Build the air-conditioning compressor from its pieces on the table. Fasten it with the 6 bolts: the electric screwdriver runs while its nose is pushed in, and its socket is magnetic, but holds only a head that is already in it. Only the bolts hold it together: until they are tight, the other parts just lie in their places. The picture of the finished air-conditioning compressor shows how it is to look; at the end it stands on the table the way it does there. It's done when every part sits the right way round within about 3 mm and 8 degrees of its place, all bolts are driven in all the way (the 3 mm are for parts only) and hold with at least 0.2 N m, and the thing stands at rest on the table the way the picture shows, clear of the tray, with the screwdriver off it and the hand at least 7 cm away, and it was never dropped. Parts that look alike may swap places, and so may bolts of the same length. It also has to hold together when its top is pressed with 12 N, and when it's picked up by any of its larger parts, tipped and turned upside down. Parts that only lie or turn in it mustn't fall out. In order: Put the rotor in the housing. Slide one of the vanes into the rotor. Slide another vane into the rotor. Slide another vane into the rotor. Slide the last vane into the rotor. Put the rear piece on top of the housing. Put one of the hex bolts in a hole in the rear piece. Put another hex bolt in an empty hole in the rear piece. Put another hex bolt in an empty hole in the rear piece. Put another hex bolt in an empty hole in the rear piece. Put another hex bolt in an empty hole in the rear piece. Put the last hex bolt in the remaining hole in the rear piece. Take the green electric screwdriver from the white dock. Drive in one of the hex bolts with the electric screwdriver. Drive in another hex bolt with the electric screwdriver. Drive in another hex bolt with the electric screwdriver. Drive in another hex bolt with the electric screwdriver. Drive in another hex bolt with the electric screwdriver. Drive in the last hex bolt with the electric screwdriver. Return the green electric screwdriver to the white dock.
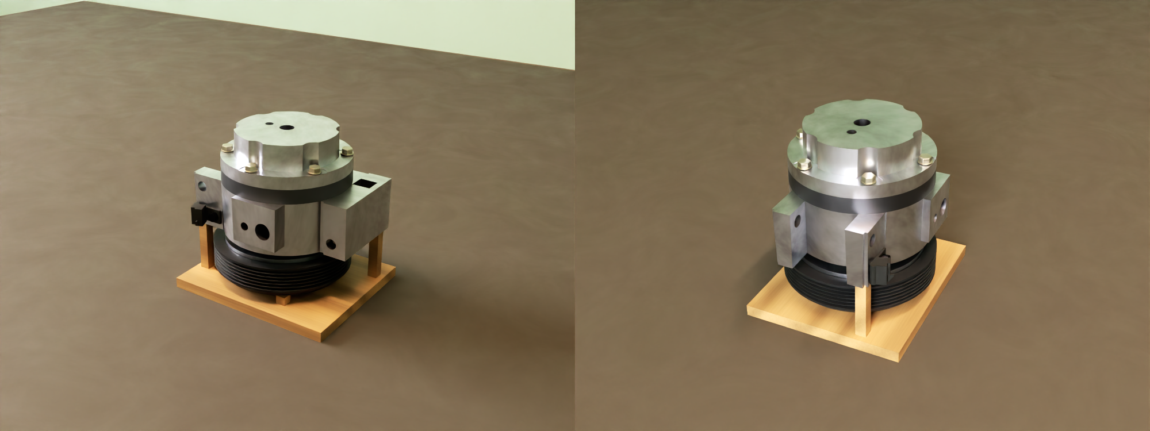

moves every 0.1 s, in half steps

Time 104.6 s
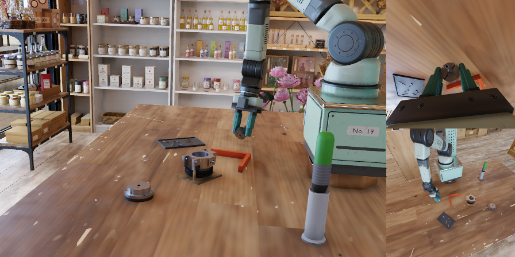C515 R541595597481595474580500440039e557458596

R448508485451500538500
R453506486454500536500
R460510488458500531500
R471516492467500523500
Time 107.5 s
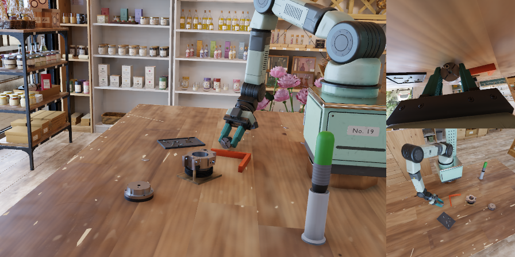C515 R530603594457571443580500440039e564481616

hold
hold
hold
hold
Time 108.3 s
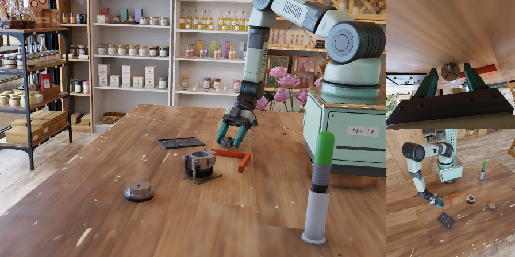C515 R530603594461576448580500440060e562478613

R496500495525500480500
R498500494528498478500
R497500492528500478500
R495500494530500477500
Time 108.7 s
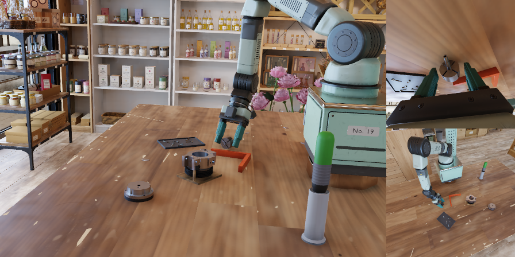C515 R529603593473590464580500440060e554470603

R496500495530500477500
R496500495530500477500
R495500497530500477500
R496500495530500477500
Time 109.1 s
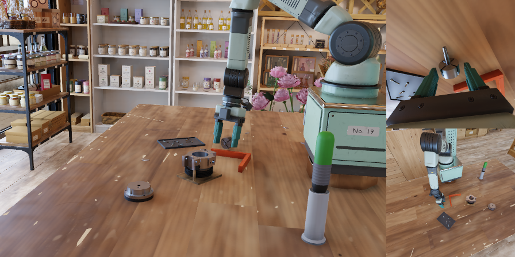C515 R528603592488598483580499440060e543465586

R498500497530500479500
R498500497531498478500
R498502497530498477500
R495502494530500477500
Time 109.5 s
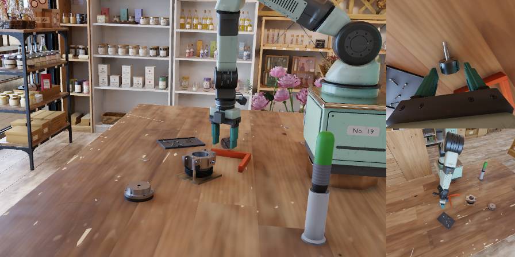C515 R528603591506600507580500440060e529468558

R496502495530500477500
R496502495530500477500
R496500495531500478500
R496498495530500479500
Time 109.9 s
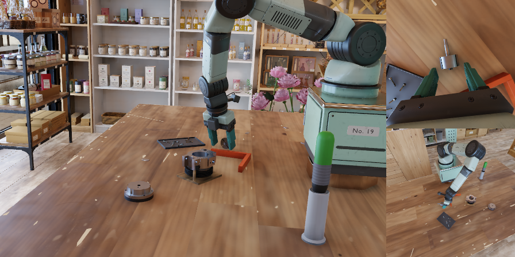C515 R527603591522593529580500440060e523484524

R496498495527500479500
R498498497522500483500
R498500497519498488500
R499500498512500493500
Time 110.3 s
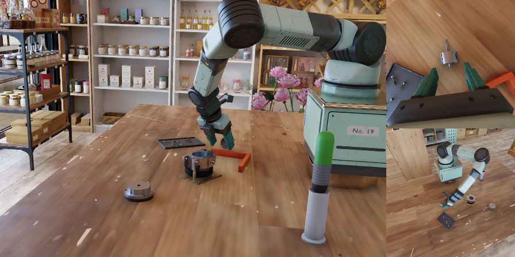C515 R526602590533584544580500440060e525501505

R502498499506500495500
hold
R500500500
hold
hold
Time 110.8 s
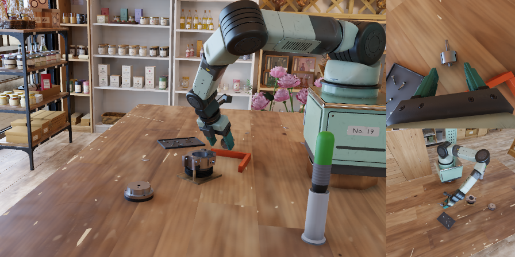C515 R526602590535582546580500440060e526503502

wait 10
R500502500500500500480
hold
R502502499498500501460
R502502499498500501460
